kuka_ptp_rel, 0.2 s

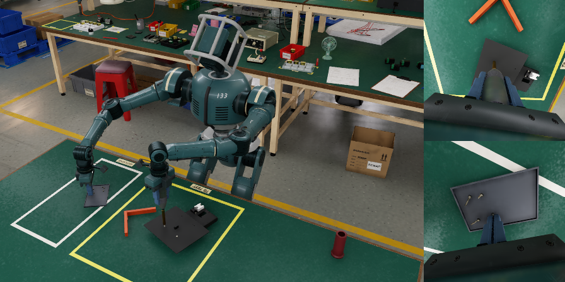R joints 66 49 -76 68 -103 80 -108, 537 -381 15, 0 1 -100, 81 58 1, 2. L joints 90 9 -86 56 -92 94 -53, 577 48 182, 0 -1 -100, -98 17 0, 37. Torso joints 351. Base. Camera 1550 816 1202, -74 -42 -53, -49 87 -1

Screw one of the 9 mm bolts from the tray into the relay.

R: GRIP(0.3)
L: PTP_REL {A1 -0.22, A2 0.00, A3 -0.09, A4 0.00, A5 -0.11, A6 -0.23, A7 -0.01}
L: GRIP(0.0)
